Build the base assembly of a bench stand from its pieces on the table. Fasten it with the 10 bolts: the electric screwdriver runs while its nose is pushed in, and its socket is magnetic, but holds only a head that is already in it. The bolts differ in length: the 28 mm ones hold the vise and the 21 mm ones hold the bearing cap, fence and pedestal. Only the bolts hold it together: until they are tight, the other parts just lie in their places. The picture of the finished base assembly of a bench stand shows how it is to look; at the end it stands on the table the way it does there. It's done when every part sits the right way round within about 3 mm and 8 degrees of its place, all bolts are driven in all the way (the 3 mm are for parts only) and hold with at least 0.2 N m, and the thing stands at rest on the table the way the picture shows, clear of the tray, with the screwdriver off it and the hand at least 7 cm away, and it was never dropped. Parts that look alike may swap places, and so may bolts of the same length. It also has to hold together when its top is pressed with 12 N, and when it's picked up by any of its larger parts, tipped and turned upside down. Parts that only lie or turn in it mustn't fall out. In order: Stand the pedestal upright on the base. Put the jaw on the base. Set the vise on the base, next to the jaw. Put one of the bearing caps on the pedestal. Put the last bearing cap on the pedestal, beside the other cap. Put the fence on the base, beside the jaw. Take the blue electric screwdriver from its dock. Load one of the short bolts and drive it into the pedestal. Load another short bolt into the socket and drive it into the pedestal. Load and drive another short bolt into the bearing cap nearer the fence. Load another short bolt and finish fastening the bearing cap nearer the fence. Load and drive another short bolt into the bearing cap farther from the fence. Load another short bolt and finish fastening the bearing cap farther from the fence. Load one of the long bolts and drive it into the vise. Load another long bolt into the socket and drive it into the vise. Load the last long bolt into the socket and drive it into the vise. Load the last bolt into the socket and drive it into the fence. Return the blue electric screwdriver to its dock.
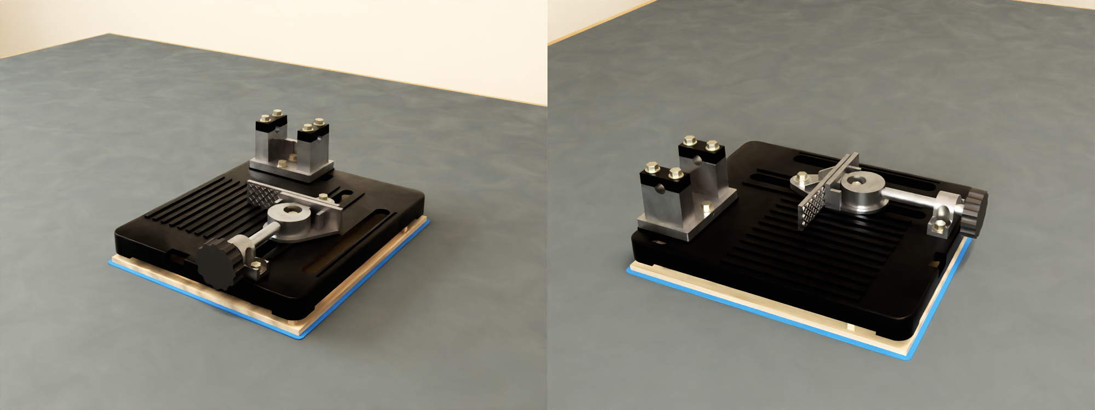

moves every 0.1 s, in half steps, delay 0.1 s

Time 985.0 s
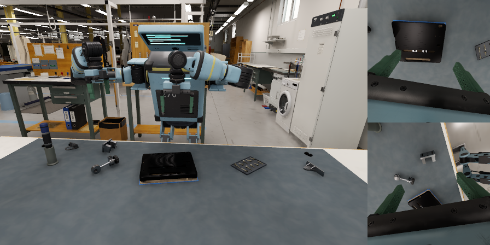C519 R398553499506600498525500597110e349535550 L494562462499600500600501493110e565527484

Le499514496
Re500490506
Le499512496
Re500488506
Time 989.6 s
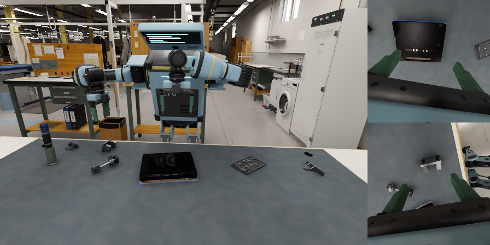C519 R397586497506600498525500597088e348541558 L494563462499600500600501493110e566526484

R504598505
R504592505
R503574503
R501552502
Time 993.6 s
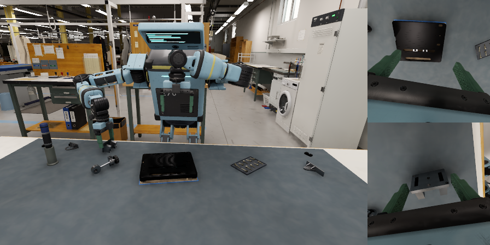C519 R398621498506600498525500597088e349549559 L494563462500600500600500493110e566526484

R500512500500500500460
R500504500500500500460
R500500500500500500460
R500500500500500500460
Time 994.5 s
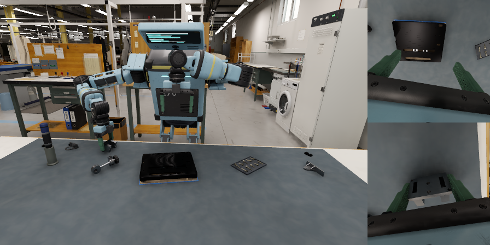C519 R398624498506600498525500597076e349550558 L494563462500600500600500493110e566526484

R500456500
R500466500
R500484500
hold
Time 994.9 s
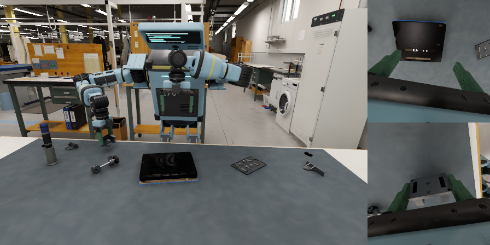C519 R398616498506600498525501597076e348547559 L494563462499600500600500493110e566526484

hold
hold
Re505536509
hold
hold
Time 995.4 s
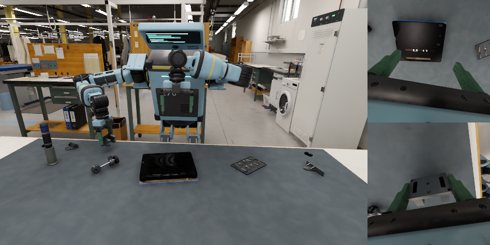C519 R398616498506600498524500597076e349550559 L494563462499600500600501493110e566526484

hold
hold
hold
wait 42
R504492499499500498500 L499498504499500504500
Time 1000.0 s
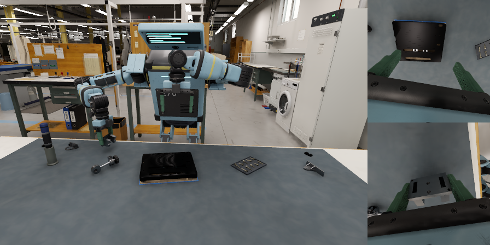C519 R398616498506600498525500597076e349552560 L494563462500600500600500493110e566526484

R515476495499498492500 L495492512500500513500e523490505
R534460489498496482500 L490494528502500525460e542494507
R560448483498496467500 L484504547504500539460
R584446480497494457500 L478522562504500547460
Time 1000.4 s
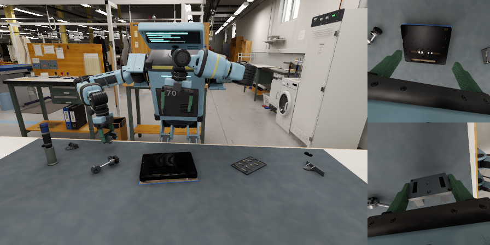C519 R403611497515599498523499597076e349551560 L492562467486599500599514493099e570525485

R598446471494494454500 L471530562503500547460
R603456469496494453500 L471540553504500539471
R605458468495494451500 L477534534504502526500
R607458466493494452500e522534464 L485522518502502514500
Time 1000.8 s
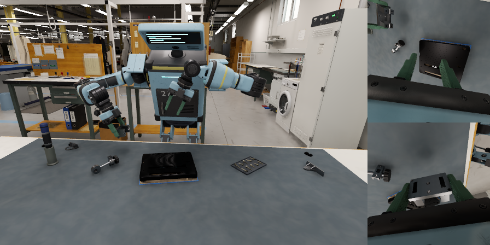C519 R424600491548588496517495598076e351555555 L487569479457590503590543494049e583538488

R607462466494496454500 L492510509500500506500
R607462466494496454500
R607466468491496452500
R607466468491496452500
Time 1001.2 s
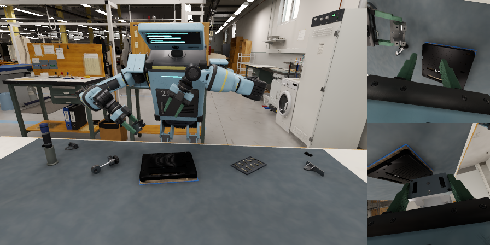C519 R448591483575566495511495599076e357564546 L485571480453588503588547494049e585542489

R605468468491496452500
R603470469492498454500
R600474472492498456500
R587480476494498460500
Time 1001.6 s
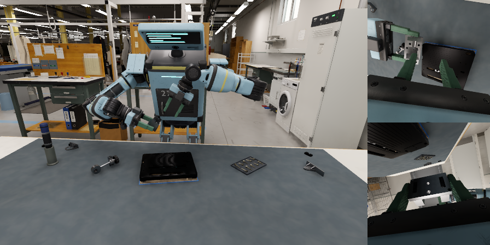C519 R470585477593537494508498600076e369578539 L485571480453588503588547494049e585542489

R562488484495500472500
R537494492497502484500
hold
R503500501499500498500 L500500500
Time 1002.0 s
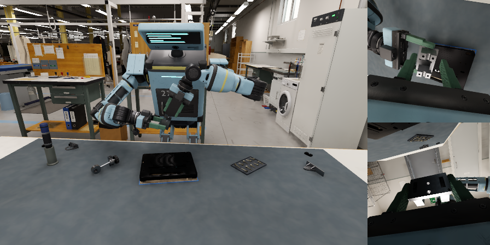C519 R482582474598519493507500600076e380588535 L485571480453588503588547494049e585542489

hold
R500500500
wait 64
L494512500501500497500
L485526500500500494500
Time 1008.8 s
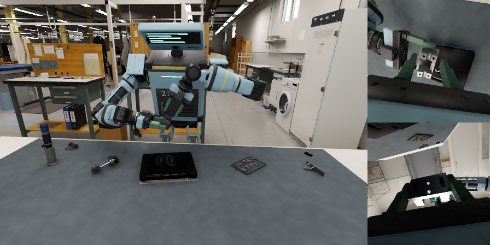C519 R482582474598519493507500600076e380589535 L485571480453588503588547494049e585542489

L482534502
L484534501501500497500
L490526501
L492516501500500500460
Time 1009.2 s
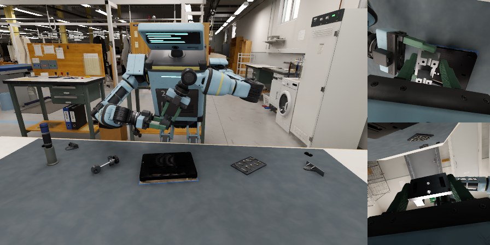C519 R482582474598519493507500600076e380589535 L482577480456590504590544494049e581544488

L496508501498500501460
L498502501500500500460
L500500500500500500490
L500500500500500500490
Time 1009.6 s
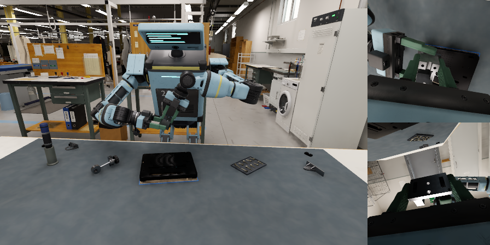C519 R482582474598519493507500600076e380589535 L481579480456590503590544494036e580545488

L500500500500500500490
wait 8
Le494522502
hold
hold
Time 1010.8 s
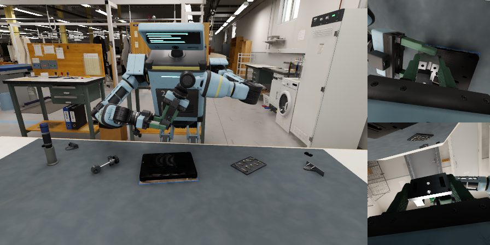C519 R482582474598519493507500600076e380589535 L481579480456590503590544494036e579547488

hold
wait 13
R500500500500500500514
R500500500500500500512
hold
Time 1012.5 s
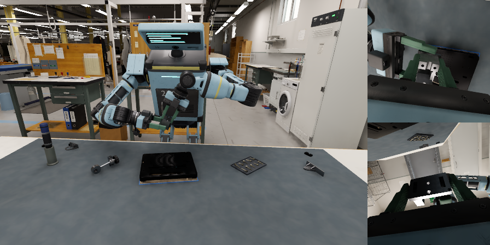C519 R482582474598519493507500600088e380589535 L481579480456590503590544494036e579548488

hold
R496500499
R482496502
R470494503 L502498499502496499500
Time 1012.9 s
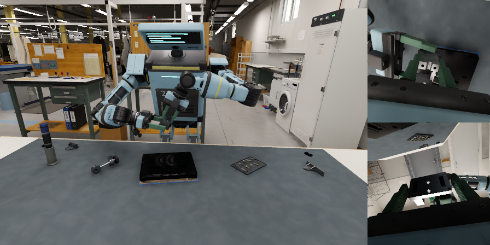C519 R481582474598519493507500600088e380589536 L481579480456590503590544494036e579548488

R467494502 L506496498506488498500
R472496503 L509496495509476495500
R484496501 L514498491517460493500
L516502491522450491500
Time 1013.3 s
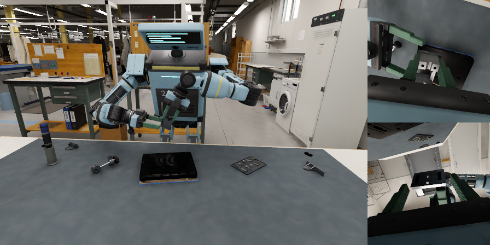C519 R475581474598519493507500600088e376587538 L482579479458591503591542509036e579547488

L517504488524442490500
L519508486524440488500
L520510483522438489500
L520510485522438489500
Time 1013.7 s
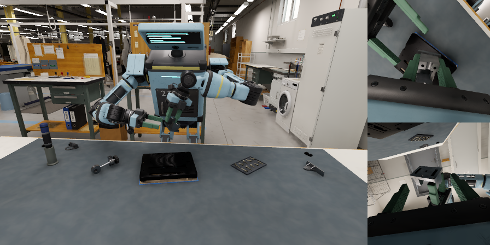C519 R475581474598519493507500600088e376587539 L486580477464593503580529553036e580547488

L520512483522436489500
L518514484520436490500
L518514484518436490500
L518514484518436490500
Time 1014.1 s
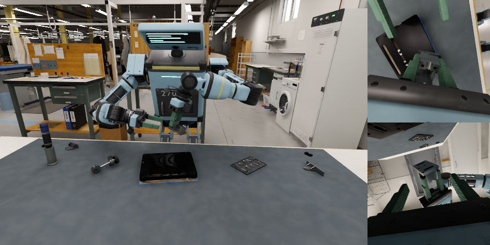C519 R475581474598519493507500600088e376587539 L490583473470595502547513587036e580547488

L520516483518436490500
L519518486516436491500
L518518484513436489500
L518518484513434489500e500496500
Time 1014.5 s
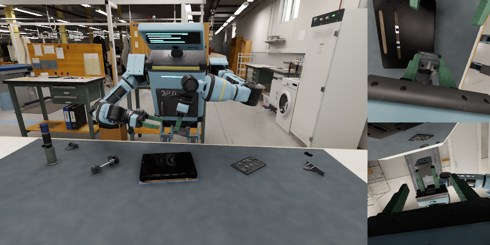C519 R475581474598519493507500600088e376587539 L494587470476597502502499600036e580547488

L518520484512434490500
L520520483512436490500
L520522485512436490500
L518522484510434491500
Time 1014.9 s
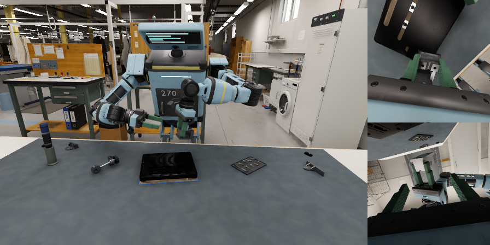C519 R475581474598519493507500600088e376587539 L498591466483599501454491588036e580548489

L518524484507434489500
L518526484507434489500
L516526484505434490500
L517528486504432492500
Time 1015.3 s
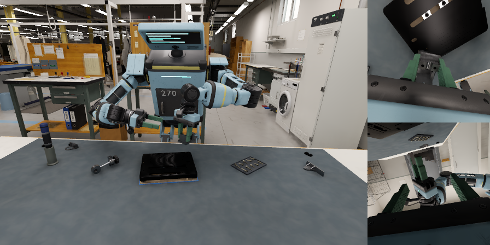C519 R475581474598519493507500600088e376587539 L502597463490599500417491555036e580550489

L517530486503432491500
L517536486503434491500
L513542488501438491500
L512546490500448494500
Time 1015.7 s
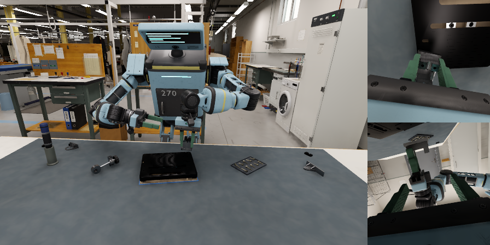C519 R475581474598519493507500600088e376587539 L506604460496600499400497508036e579553489

L507544496501470496500
L502534499499488498500
L501518502e502502499
Re495496497
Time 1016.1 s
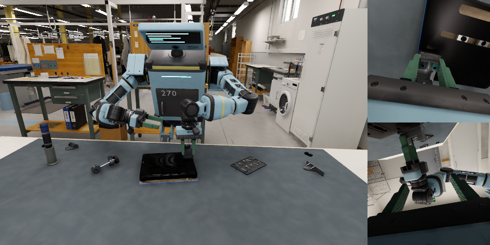C519 R475581474598519493507500600088e376587539 L507613459499600499401499488036e578558490

L500498500
hold
hold
hold
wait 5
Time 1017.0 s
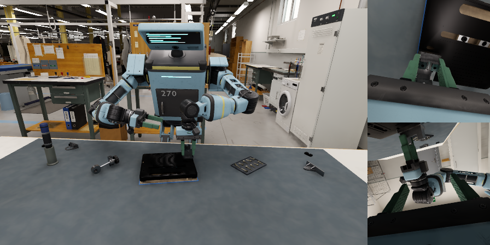C519 R475581474598519493507500600088e376586538 L507613459499600499401499488036e578557490

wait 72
L500502500502500499500
L500506500
L501508502504498501500
L501506502
L500504500
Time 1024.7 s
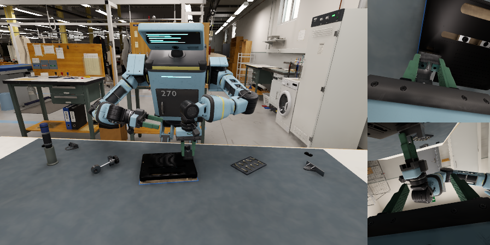C519 R475581474598519493507500600088e376586538 L507614459499600500401499488036e578558490

L500504500
hold
L500502500
L500504500
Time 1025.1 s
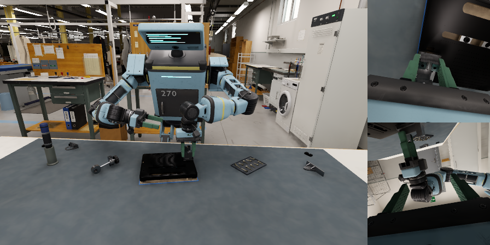C519 R475581474598519493507500600088e376586538 L507615459499600501401499488036e577558490

hold
L500502500
hold
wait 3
Le497518505
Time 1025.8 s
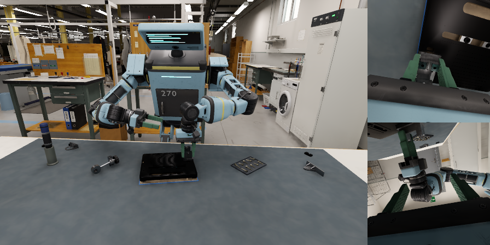C519 R475581474598519493507500600088e376586538 L507616459499600501401500488036e577558490

hold
hold
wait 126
L500496500
L500488500
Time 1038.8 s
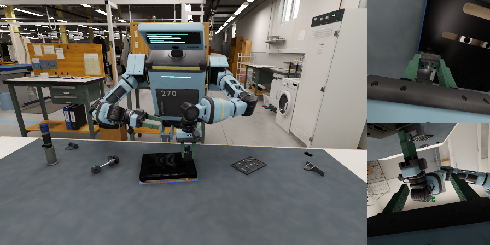C519 R475581474598519493507500600088e376586538 L507616459499600501401500488036e577560491

L499478503500506500500
L499474503500514500500
L499476503500530500500
L499480504500550500500
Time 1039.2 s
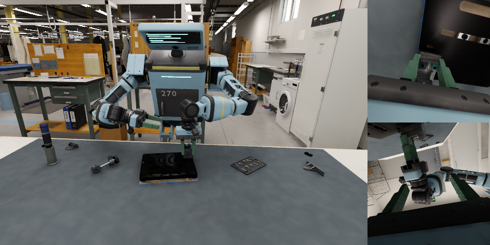C519 R475581474598519493507500600088e376586538 L507612459499600501400499492036e577559490

L499482509500562500500
L499484509500566500500
L499488509500568500500
L499490511501570502500
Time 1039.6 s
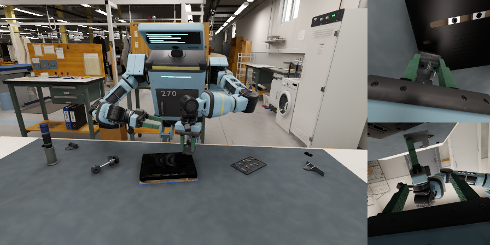C519 R475581474598519493507500600088e376586538 L506608461500600500406500534036e578556489

L499490511501570502500
L499492509500568500500
L499494509500568500500
L499494511502570499500
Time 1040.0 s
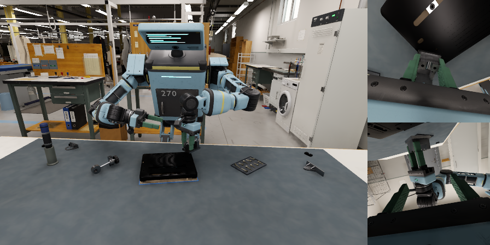C519 R475581474598519493507500600088e376586538 L506607463500600500436500576036e579553489

L499494511500570500500
L497494511500568500500
L499496511500568500500
L499498511500568500500
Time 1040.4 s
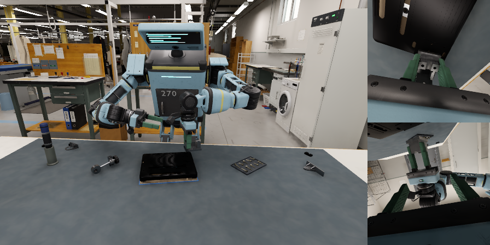C519 R475581474598519493507500600088e376586538 L506606465500600500482500598036e579551489

L499498511500568500500
L499498511500570500500
L499500509500570500500
L499500509502568499500
